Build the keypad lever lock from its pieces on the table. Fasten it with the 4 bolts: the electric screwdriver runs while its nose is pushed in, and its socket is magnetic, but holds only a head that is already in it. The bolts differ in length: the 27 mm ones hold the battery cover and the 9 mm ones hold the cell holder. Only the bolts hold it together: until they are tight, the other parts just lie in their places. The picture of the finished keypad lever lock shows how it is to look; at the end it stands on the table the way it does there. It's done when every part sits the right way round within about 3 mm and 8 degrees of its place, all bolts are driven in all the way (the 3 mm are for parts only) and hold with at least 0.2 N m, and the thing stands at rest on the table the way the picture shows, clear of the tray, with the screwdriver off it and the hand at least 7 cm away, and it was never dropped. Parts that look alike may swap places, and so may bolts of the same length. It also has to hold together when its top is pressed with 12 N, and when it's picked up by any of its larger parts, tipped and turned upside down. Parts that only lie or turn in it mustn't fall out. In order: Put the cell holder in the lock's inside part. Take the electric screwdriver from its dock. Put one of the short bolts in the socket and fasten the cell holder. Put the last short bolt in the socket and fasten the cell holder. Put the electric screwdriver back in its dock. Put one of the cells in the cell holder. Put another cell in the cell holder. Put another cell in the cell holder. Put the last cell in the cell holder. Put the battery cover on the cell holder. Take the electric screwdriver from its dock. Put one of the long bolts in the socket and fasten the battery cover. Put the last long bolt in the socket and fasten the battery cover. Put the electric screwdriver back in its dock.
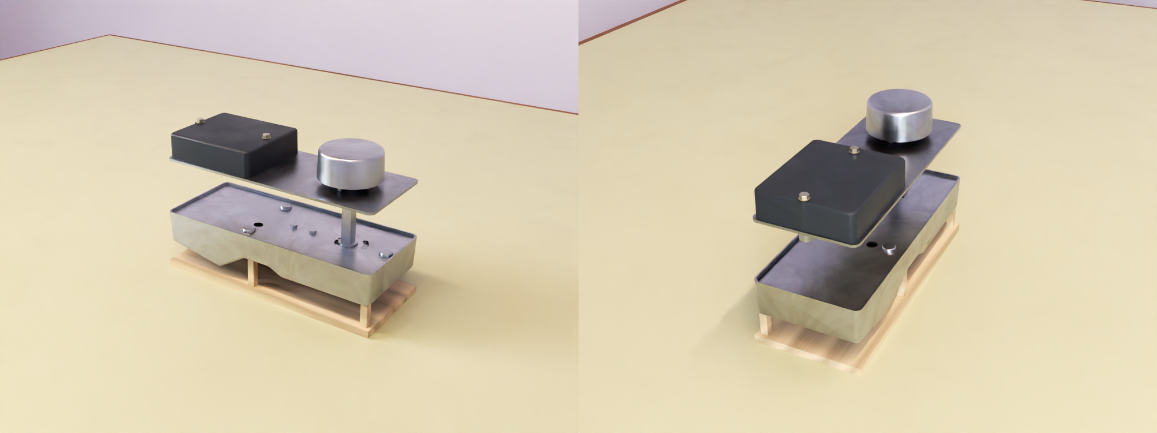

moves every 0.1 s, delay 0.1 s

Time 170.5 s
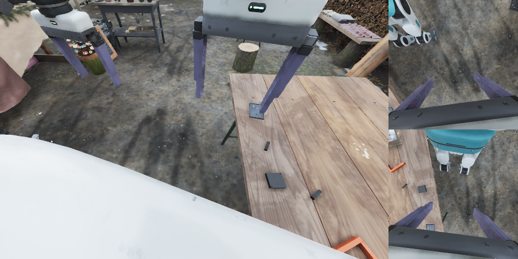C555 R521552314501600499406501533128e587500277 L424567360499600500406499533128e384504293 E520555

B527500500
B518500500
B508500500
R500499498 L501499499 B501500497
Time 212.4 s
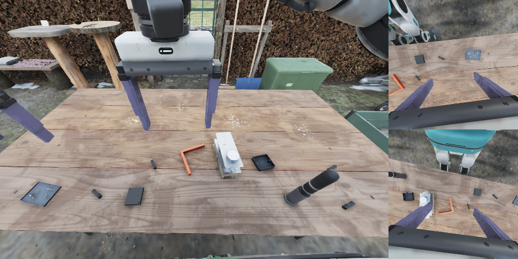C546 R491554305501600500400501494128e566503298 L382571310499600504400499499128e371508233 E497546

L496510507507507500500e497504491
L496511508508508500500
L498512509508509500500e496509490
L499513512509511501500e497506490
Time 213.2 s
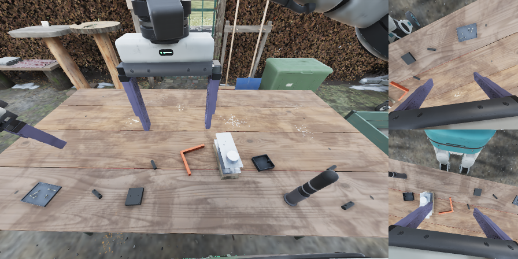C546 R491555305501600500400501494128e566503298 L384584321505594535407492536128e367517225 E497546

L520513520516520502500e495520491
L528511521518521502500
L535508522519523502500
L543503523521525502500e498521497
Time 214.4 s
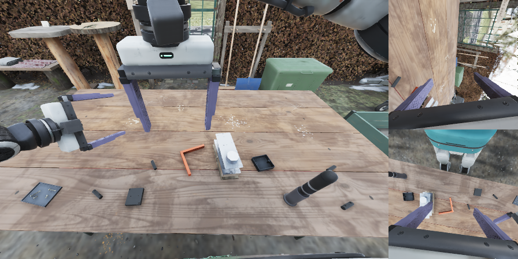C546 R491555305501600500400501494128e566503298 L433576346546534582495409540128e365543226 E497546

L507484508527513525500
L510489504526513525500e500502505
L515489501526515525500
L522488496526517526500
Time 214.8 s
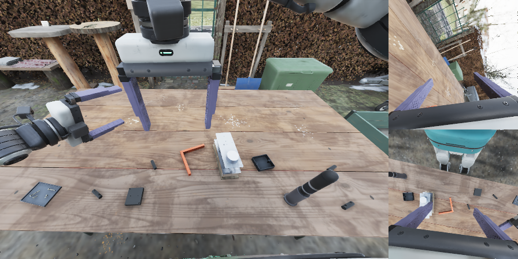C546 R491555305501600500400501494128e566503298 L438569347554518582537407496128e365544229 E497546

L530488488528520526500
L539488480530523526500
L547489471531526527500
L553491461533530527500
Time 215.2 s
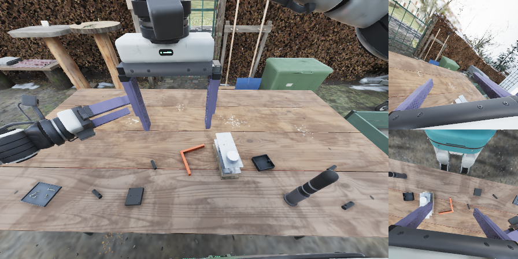C546 R491555305501600500400501494128e566503298 L458564336578510562558450436128e366545232 E497546

L553496451534534527500e502498515
L548503444534536527500
L538511441533536527500e502493516
L525521443531535526500
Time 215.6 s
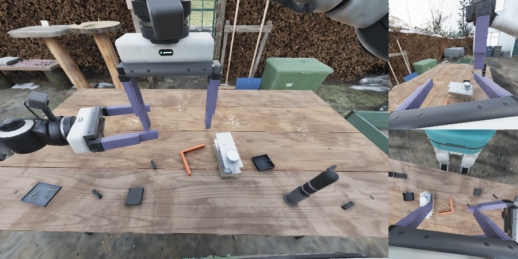C546 R491555305501600500400501494128e566503298 L477568312594525522520513403128e367543239 E497546

L512527449529534526500e503490515
L500532456526533526500
L489535464524531525500e504487514
Re500501500 L479536473522529525500
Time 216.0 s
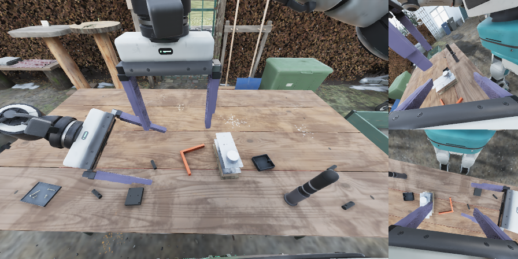C546 R491554305501600500400501494128e566502298 L474581294581558494461546420128e368539244 E497546

L471533481520528525500e503485511
Re499502499 L466529488518525525500
L463524495516523524500e503483508
L461521499513520523500
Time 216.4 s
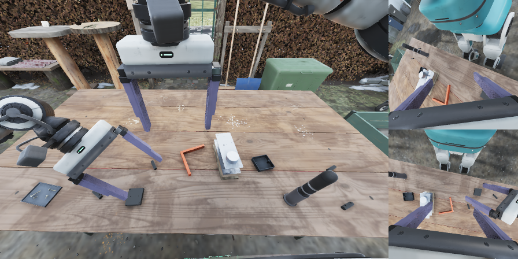C546 R491556305501600500400501494128e566503298 L461594290555583488424543451128e369535248 E497546

L460514504512518521500e503483506
Re499503499 L461511506510516520500
L463505508509513519500e503488504
L467502508507511517500
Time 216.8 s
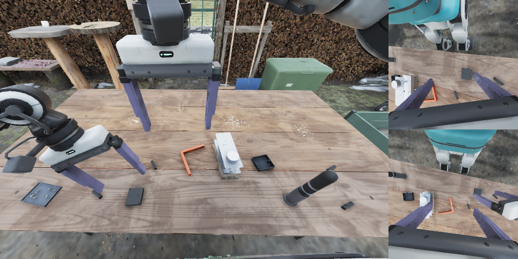C546 R491555305501600500400501494128e566503298 L442597294521598494404519481128e370529250 E497546

L472499508506510514500e503488503
L476499507505508512500
L479498507504505510500
L484498505503504508500
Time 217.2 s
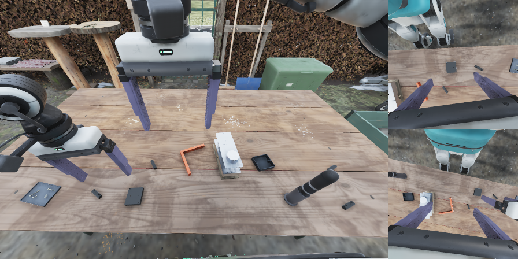C546 R491554305501600500400501494128e566502298 L432596297504600500400503492128e371525250 E497546

L490498503502503506500e502494501
L496499502
L499499501
hold
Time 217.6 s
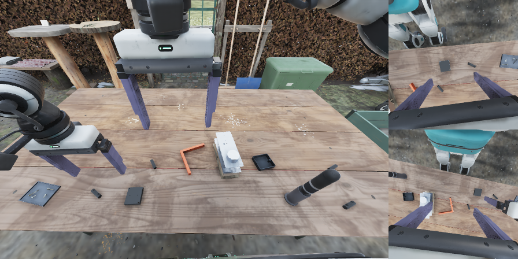C546 R490554305501600500400501493128e565503298 L429595297500600501400500493128e371523249 E497546

hold
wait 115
L501501499
L503503499
L508511498
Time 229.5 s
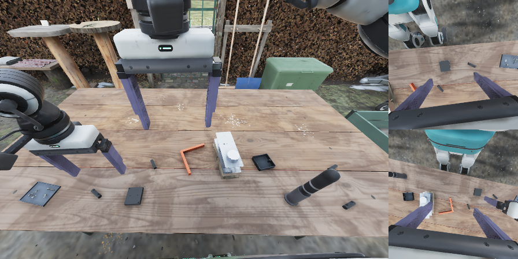C546 R490554305501600500400501493128e565503298 L430595296500600501400500493128e371523250 E497546

L512519497500500500460
L514530496500500500460
L516539495500500500460
L515543496500500500465
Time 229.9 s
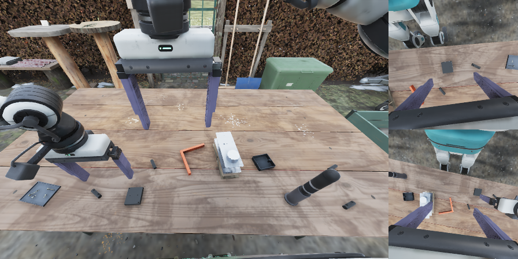C546 R490554305501600500400501493128e565503298 L435606295499600501400499493107e374526256 E497546

L512542496e508511518
L509537498
L506531499
L504522500
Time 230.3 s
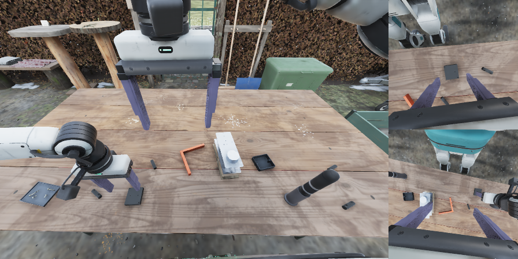C546 R490555305501600500400501493128e565503298 L440626294499600500400499493082e378532264 E497546

L502513500
L500508500
L499505500
hold
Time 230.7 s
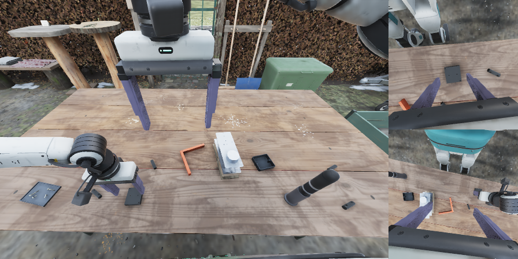C546 R490555305501600500400501493128e565503298 L441630294499600501400499493082e378534265 E497546

hold
hold
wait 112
L500503500
L501508499
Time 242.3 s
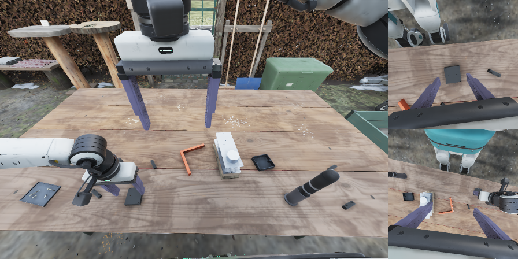C546 R490555305501600500400501493128e565503298 L441630294499600501400500493082e379534265 E497546

L501515499501501500489
L501522499
L501522499500500500500
L500518499
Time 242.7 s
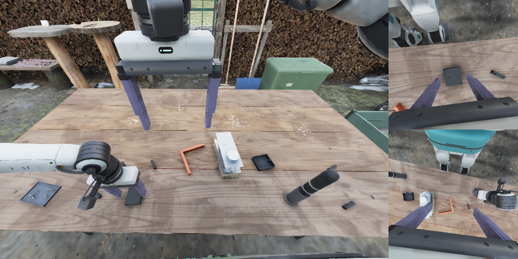C546 R490555305501600500400501493128e565503298 L441638293499600501400499494082e380538267 E497546

L500512499e503503503
Re500500500 L501506500
Le501500502
hold
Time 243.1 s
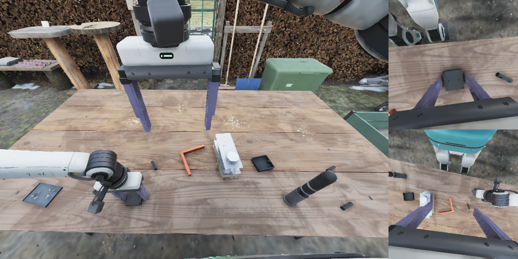C546 R491556305501600500400501494128e566505298 L442645294499600501400499495071e381542270 E497546

hold
hold
L500501500500500500483
hold
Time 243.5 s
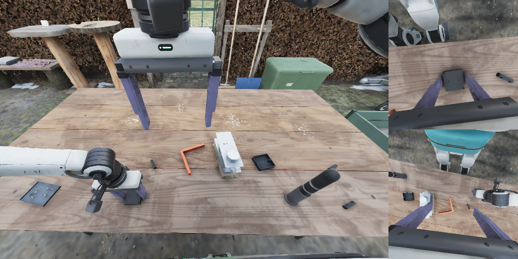C546 R490554305501600500400501493128e565503298 L441642293499600501400500494071e381539269 E497546

hold
hold
hold
hold
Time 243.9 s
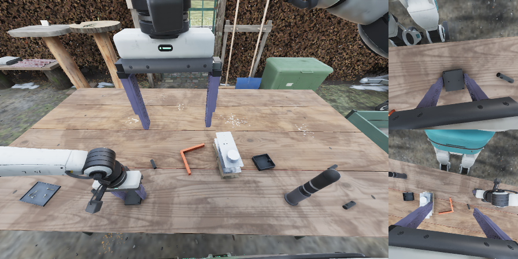C546 R490554305501600500400501493128e565503298 L441642293500600501400500494057e381539269 E497546

hold
L500500500500500500496
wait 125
R503499502500500501500 L500498500
R507498504500501503460 L500495500
R516500506499503506460 L501489501500499499500
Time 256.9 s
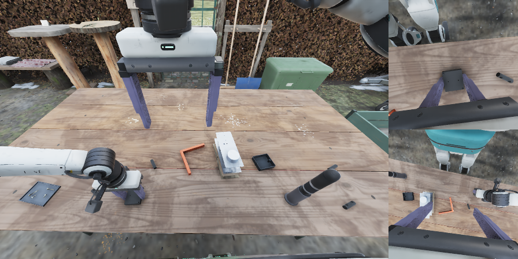C546 R492553306499600500400499494128e568503298 L441641293500600501400500494057e381538268 E497546

R524504509499504510460 L504483502500498499500
R530510513499505514471 L512478504500495496500
R535516515498506517500 L521475508499490492500
R536517515496507520500e570536482 L530475513498484487500
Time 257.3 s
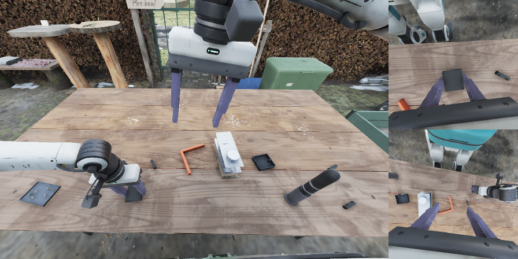C546 R507558312475597499403475503086e592513297 L448630296509600501402509482057e379535267 E497546

R535517515495507522500 L538475518497480483500
R534518514495508524500 L543478520495477480500
R534519514494508524500 L546482519494475478500
R534519515493507524500 L544483520492475477500
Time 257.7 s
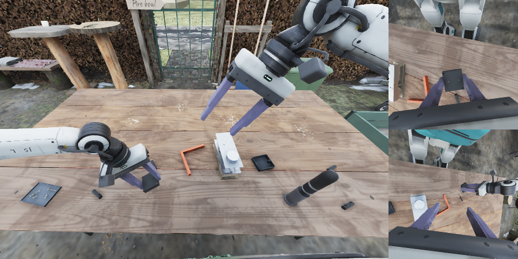C546 R523566319441581496420442518086e620533280 L468622305538592502421533448057e380537269 E497546

R533520515492507525500 L542483520489476477500
R534521516492507525500 L540483519487476477500
R537522518492506524500 L539483517485477477500
R538521518492505523500 L539484516484479476500e505518503
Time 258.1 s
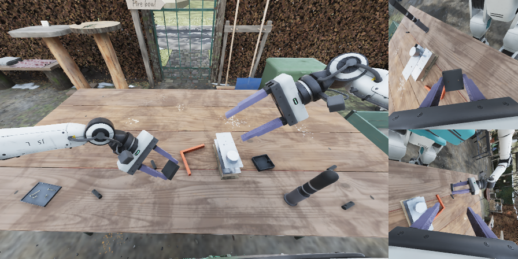C546 R539575326415552495450420534086e631545263 L486615312567574502459540418057e381543270 E497546

R537521517492504522500 L538485517482481476500
R534522517492503520500 L536485517480483476500
R529524517493502518500 L535484516479485476500
R520521514495501514500 L536483518478486477500
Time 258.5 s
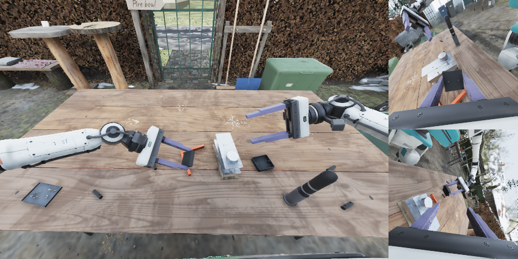C546 R553585334404526495475414544086e629554263 L500610319587550503490522403057e386556272 E497546

R511518510496501510500 L538483519477488477500
R500513506497500505500 L540484519476491476500
R491508503499500502500 L541484518475493476500
R488504500 L542482517476495478500
